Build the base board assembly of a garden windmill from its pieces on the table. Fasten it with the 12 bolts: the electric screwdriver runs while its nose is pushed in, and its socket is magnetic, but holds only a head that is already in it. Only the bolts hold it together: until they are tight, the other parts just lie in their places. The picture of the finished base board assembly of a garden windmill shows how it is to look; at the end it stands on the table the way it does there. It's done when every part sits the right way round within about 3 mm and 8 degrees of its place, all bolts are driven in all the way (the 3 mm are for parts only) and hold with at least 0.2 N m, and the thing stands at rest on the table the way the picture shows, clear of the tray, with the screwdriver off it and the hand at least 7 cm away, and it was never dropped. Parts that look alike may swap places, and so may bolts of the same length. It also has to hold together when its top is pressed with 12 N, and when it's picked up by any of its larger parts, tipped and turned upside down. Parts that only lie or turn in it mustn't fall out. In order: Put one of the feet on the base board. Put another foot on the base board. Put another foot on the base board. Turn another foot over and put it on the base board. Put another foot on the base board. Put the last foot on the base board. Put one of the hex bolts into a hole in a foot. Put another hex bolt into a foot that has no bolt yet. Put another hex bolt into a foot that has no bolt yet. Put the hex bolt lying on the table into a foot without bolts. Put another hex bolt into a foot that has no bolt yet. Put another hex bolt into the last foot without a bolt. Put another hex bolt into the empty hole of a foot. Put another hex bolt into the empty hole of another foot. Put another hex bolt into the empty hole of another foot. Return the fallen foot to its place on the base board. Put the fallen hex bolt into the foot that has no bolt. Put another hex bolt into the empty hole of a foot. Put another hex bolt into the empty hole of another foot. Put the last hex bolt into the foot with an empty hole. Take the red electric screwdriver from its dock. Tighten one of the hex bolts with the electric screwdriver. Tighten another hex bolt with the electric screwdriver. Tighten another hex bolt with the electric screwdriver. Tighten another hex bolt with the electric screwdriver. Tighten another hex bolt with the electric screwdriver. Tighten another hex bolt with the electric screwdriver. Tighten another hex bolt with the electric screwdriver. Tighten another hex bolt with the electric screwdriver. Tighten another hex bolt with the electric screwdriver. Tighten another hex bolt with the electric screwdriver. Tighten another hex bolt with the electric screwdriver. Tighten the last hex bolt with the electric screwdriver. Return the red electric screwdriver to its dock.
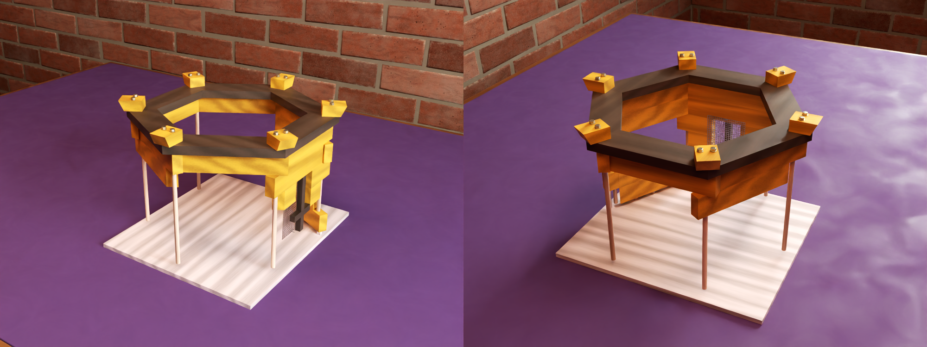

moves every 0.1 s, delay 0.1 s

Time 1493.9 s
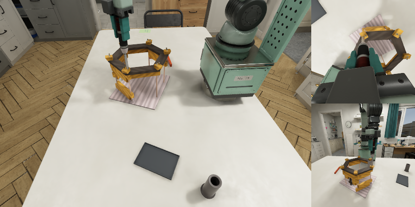C546 R471563394500600499425501566030e541474422

R500499500500497500500
R500499500
R500498500500498501500
R500497500
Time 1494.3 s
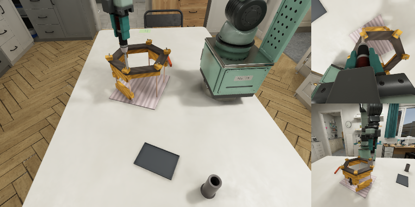C546 R471563394500600500423501564030e541473422

R499496500500499500500
hold
hold
hold
